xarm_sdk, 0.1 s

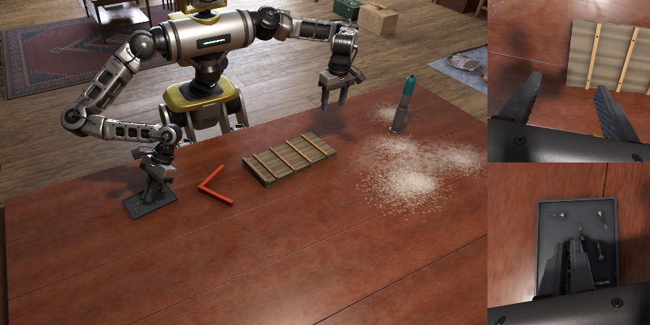R 354 -339 27, 20 -52 -83, -93 -36 0, 6. L 360 320 182, 0 0 -100, 0 -100 0, 60. Base. Camera 1241 -427 880, -69 32 -65, 43 90 -1
right.set_servo_cartesian([353.6, -339.0, 26.9, -179.8, -33.9, -68.9])
right.set_gripper_position(47)
left.set_servo_cartesian([359.6, 319.7, 182.1, -179.8, 0.1, 0.0])
left.set_gripper_position(465)
base.move(0.0, 0.0, 0.0)

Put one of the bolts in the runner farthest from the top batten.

right.set_servo_cartesian([355.0, -312.0, 45.0, -178.0, -30.3, -70.5])
right.set_gripper_position(2)
left.set_servo_cartesian([359.7, 319.7, 181.9, -179.8, 0.0, 0.0])
base.move(-0.2, 0.1, 0.0)
